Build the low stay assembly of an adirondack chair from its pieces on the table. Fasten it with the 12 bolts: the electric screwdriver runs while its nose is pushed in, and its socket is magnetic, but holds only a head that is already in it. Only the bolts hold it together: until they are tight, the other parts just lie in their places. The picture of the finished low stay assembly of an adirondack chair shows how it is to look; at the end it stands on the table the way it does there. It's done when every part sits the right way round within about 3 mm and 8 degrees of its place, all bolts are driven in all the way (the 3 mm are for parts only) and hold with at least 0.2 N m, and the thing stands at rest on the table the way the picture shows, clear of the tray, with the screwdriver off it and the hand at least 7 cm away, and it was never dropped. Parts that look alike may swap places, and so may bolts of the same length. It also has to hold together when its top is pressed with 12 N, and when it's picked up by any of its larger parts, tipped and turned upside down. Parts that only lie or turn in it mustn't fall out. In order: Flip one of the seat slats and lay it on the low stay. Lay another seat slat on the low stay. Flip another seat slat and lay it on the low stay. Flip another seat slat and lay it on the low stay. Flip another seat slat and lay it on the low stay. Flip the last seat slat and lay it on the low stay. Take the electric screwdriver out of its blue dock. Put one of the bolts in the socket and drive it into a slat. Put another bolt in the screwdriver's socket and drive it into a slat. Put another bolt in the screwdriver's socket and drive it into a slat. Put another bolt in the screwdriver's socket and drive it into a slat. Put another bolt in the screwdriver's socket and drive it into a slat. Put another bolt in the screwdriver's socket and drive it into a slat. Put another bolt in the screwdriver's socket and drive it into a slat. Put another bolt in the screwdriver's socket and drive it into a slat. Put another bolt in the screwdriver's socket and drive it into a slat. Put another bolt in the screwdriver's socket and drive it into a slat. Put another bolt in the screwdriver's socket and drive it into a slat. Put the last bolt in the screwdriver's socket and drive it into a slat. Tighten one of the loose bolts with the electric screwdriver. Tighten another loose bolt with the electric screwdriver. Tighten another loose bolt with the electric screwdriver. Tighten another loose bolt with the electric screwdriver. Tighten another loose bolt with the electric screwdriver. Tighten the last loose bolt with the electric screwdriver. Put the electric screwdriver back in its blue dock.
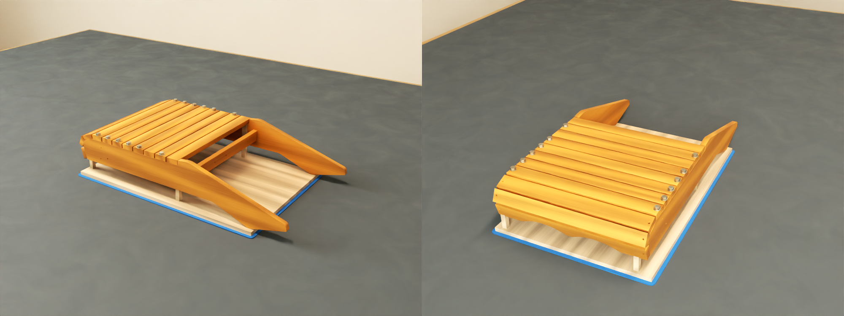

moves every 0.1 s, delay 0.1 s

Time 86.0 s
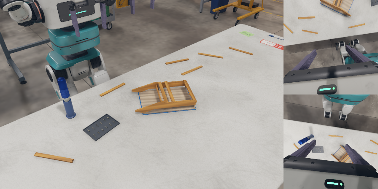C539 R441613503502600497577500563128e374563472 L500613572500600500422500438128e497558645

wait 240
L501500501500499500500
L503501503499498500500
L506501505498496500500
L509502507498494501500e499507510
L512503510498492501500
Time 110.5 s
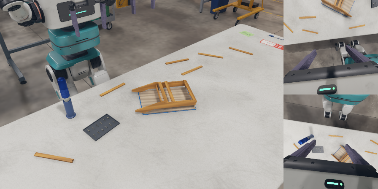C539 R441613503502600497577500563128e374563472 L502613574500600498425499434128e497561648

L513505512497491501500e499514515
L514508513497490502500
L514510513496489503500e501520516
L514512512496489504500
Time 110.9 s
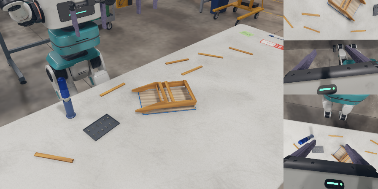C539 R441613503502600497577500563128e374563472 L508616579498600493435493424128e497569655

L513515511496489504500e503526514
L511519509497489505500
L509521506497490506500e505531508
L507523501498492506500
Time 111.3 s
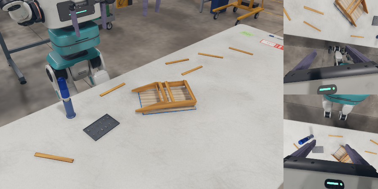C539 R441613503502600497577500563128e374563472 L513623584492599486449483415128e500583661

L504524496498493506500e510532499
L501524492499495506500e514536494
L499524487500497505500e515533488
L496523483501499504500e516529483
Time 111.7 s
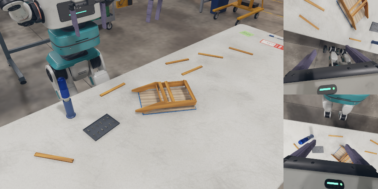C539 R441613503502600497577500563128e374563472 L514632582485597481459477412128e503593660

L494521479501500503500e516526479
Re500500500 L493518476502501501500e516520476
L493516476503503500500
L492511472504504498500e518510466
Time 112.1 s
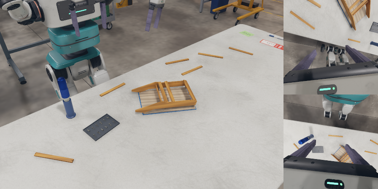C539 R441613503502600497577500563128e374563471 L512642574480596483461476411128e510605652

L492508471504504496500e516501466
L493508477504504495500e512498471
L494505481504504494500e510496473
Re500503501 L496503483504503493500e509493475
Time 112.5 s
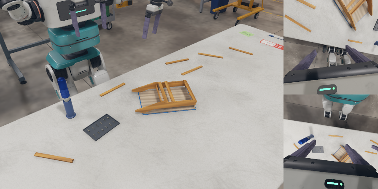C539 R441613503502600497577500563128e374562471 L509646563484598490454484412128e517607637

L497502485503503493500e507492478
L499500487503502494500e505493480
L500499490503502494500
L499500492502502495500e502491487
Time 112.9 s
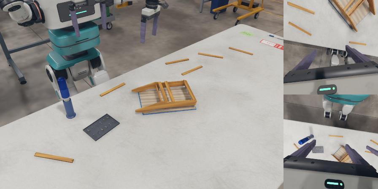C539 R441612503502600497577500563128e374562471 L508646555495600498449495414128e520604625

Re500504501 L500500494501501496500
L500499496501500497500e501494495
Re500505503
Le500495500
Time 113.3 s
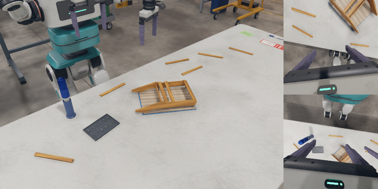C539 R441612503502600497577500563128e374562471 L508646553500600500448500415128e521602622

Re499504503 L500501500
Le500496502
Re500503502
Le500497501
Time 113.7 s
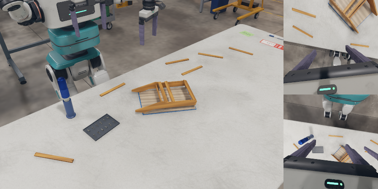C539 R441613503502600497577500563128e374563471 L508647553500600500448500415128e521602622

R501501500
R503502499498499499500
R505506497497497498500
R509507496495495497500e500499504
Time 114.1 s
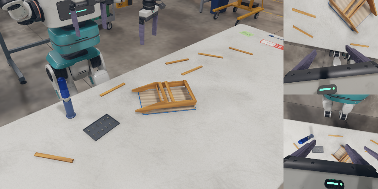C539 R442614503503600495577500564128e374563471 L508646553500600500448500415128e521601622

R512509494493493496500e500496506 Le500500500
R515510492491490495500e500494506
R518512490490488494500e501493506
R520513489488486494500e501492506
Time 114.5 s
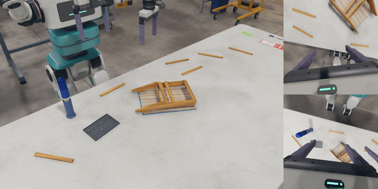C539 R447617501510599487570503572128e375561473 L508646553500600500448500415128e521601622

R521514488486483494500e501490507
R523514487484479494500e501489509
R524514486482476495500e501489510
R524513487480473496500e501488511
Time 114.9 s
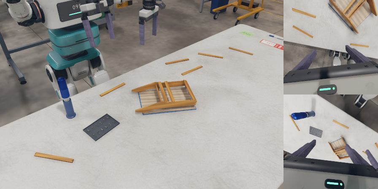C539 R456623496524593471549514586128e375557477 L508646553500600500448500415128e521601622

R524513490479470497500e500487512
R524512493478467498500e500487512
R526510496479466498500e500487511
R529505500481467496500e500489510
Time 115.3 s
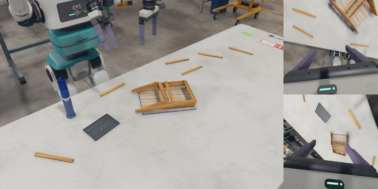C539 R468630491547578459504545589128e376550483 L508646553500600500448500415128e521601622

R534498506485470492500e500493508
R539491512490474488500e501497505
R543484518494477486500e502500502
R542480523498478485500e503502499
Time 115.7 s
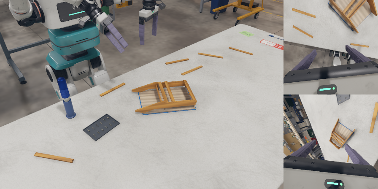C539 R481629494569564467477563575128e377548486 L508646553500600500448500415128e521601622

R538480527500478486500e502503497
R531483530500476489500e502504496
R523488533500475492500e502505495
R513493536499474495500e501506494
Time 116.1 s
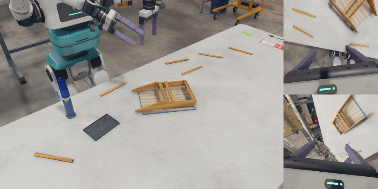C539 R498621508588548498463570561128e379549485 L508646553500600500448500415128e521601622

R502498539498472498500e499506493
R490502538498471501500
R479506534496471505500e493506490
R470510527494471508500 L500500500
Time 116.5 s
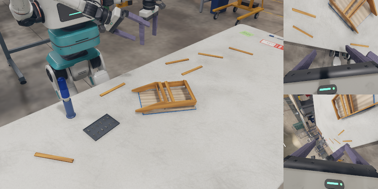C539 R497621522583547529445572541128e378551483 L508646553500600500448500415128e521601622

R461517516491473512500e491505491
R457521503489476514500e491506491
R454526488487480516500e491506491
R451528474484483517500e491506491
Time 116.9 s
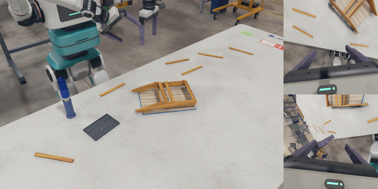C539 R481627529558564550424564506128e374553480 L508646553500600500448500415128e521601622

R450527462481486518500e491505492
R451525454479487519500e493506492
R452523452477485518500e497509492
R457521457477476515500e503515490
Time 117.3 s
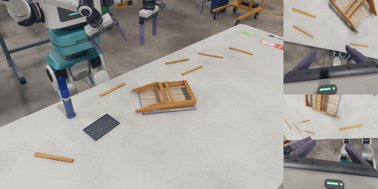C539 R456640510523591535412535469128e370557475 L508646553500600500448500415128e521601622

R467518473480463510500e510522488
R481515492486455505500e516526488
R492511505492455502500e518527490
R498509509495458500500e517527492
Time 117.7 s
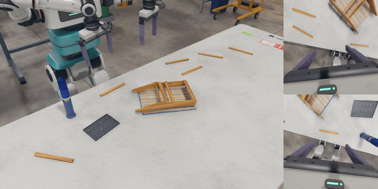C539 R444648500498599515442511419128e375568469 L508646553500600500448500415128e521601622

R500507509497461499500e514526493
R500505508498464499500e512525494
R501504505498467499500e511524495
R503503503498469498500e509523496
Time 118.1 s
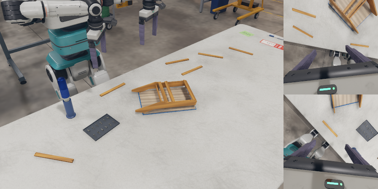C539 R444650503493599507496507400128e380579467 L508646553500600500448500415128e521601622

R503502502499472498500e508522496
R503501502499475499500e507521497
R503501501498478498500e506519498
R503501500499481498500e504518499
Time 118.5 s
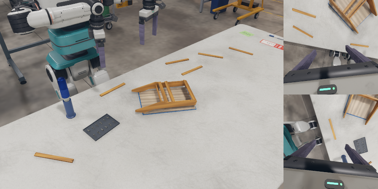C539 R446651503493600502537504407128e383588465 L508646553500600500448500415128e521601622

R502500499499483499500e504515499
R502500499499485499500e504514499
R502500499499488499500e503511499
R502501499499490499500e502510500
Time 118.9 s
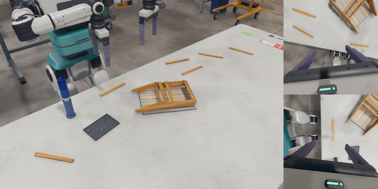C539 R447651503496600499557502418128e384593465 L508646553500600500448500415128e521601622

R502500499499492499500
R501500499499495500500e501506500
R501499499500497500500
R500500500
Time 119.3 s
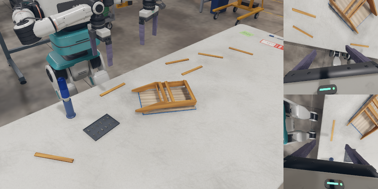C539 R448651503497600497568500426128e385597465 L508646553500600500448500415128e521601622

hold
hold
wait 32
R501504500500500500486 L501502503
R502514501 L503510513500499500500
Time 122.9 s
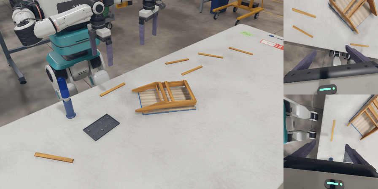C539 R448651502497600498568500427128e385597465 L508646553500600500448500415128e521601622

R504526502500499500463 L505518523500497500500
R506535503 L507524530500496500500
R507541503500500499460 L508528534500495500500
R509543504500501499477 L507529535500495500500
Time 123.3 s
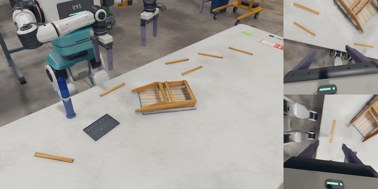C539 R450661503497600498569501427092e386602465 L510653562500600500451500413128e518603633

R510543505500500500476 L507529534500495499500
R510542504 L506529533500495500500
R509539503500500499485 L506527532500496500500
R507533503 L507522528500496500500
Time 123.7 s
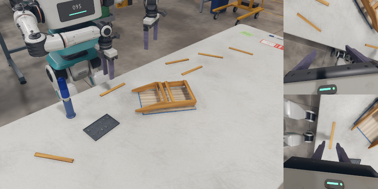C539 R454683505496600498568501427037e390614468 L513668579501600500459500409128e508603655

R505526502499500499495 L506517523501497500500
R504519502 L504512516501498500500
R503512502 L502507509
R501505501
